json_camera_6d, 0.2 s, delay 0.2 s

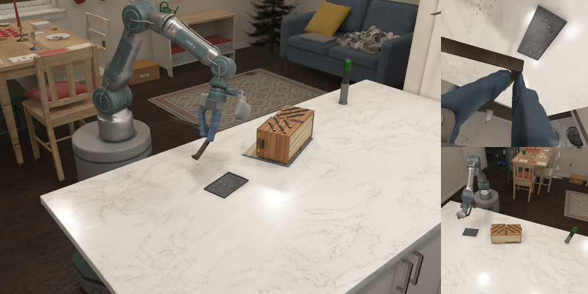R -39 -32 1596, -20 97 14, 85 24 -47, 9. Base. Camera 1674, -1 -88 -47
{"arm": {"position": [-0.039, -0.032, 1.596], "rotation": [0.492, -0.022, 0.870, 0.847, 0.244, -0.473], "gripper": 0.009}, "base": [0.000, 0.000, 0.000]}

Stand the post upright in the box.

{"arm": {"position": [0.012, -0.080, 1.650], "rotation": [0.142, -0.231, 0.962, 0.989, 0.061, -0.132], "gripper": 0.000}, "base": [0.000, 0.000, 0.000]}
